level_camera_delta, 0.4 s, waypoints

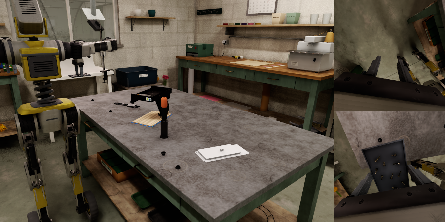R -674 339 1883, 0 100 -1, 62 -1 -79, 96. L -1112 299 1754, 0 100 0, 98 0 -19, 45. Base. Camera 1336, 0 32 95, 100 0 0

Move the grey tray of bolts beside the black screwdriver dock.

R512497498500501500490 L509500509500503500500 B500500477
